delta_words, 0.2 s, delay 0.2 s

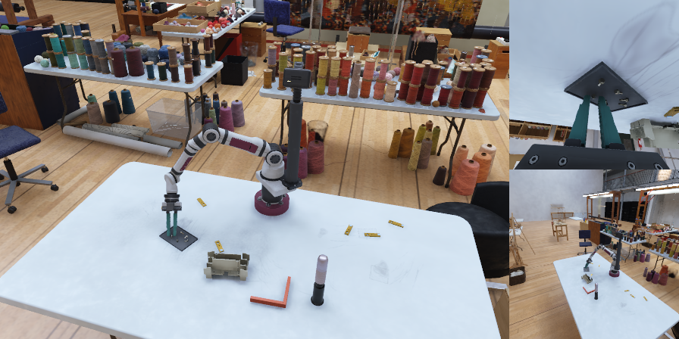R -367 1152 1244, 1 78 -63, 100 0 2, 15. Camera 1174, 0 55 84, 100 0 0

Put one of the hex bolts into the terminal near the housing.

R left 1 down 3 tipaway 0
